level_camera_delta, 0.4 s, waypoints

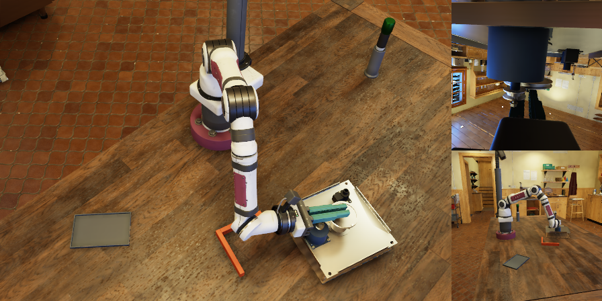R 297 994 584, 96 15 25, -25 0 97, 6. Camera 1880, 1 79 61, 100 -2 0

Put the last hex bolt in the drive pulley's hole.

R499504500500500500515
